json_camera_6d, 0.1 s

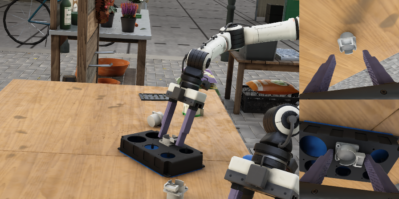R 67 121 1556, -32 95 4, 62 24 -75, 73. L 158 278 895, -36 91 -18, 80 21 -56, 63. Base. Camera 1363, 6 -96 -27
{"right": {"position": [0.067, 0.121, 1.556], "rotation": [0.717, 0.221, 0.661, 0.617, 0.240, -0.750], "gripper": 0.073}, "left": {"position": [0.158, 0.278, 0.895], "rotation": [0.474, 0.346, 0.809, 0.802, 0.209, -0.559], "gripper": 0.063}, "base": [0.000, 0.000, 0.000]}

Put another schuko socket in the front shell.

{"right": {"position": [0.069, 0.118, 1.555], "rotation": [0.717, 0.222, 0.661, 0.617, 0.241, -0.749], "gripper": 0.073}, "left": {"position": [0.158, 0.278, 0.895], "rotation": [0.474, 0.346, 0.810, 0.802, 0.209, -0.559], "gripper": 0.063}, "base": [0.000, 0.000, 0.000]}
